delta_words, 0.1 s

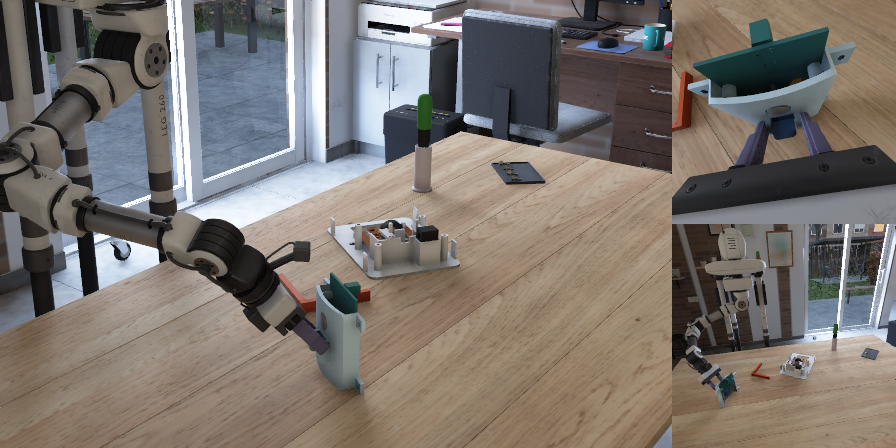R -34 710 1303, 60 76 23, 36 0 -93, 45. Base. Camera 779, 0 37 93, 100 0 0

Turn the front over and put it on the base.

R up 7 tipaway 0 close 10 B500500500
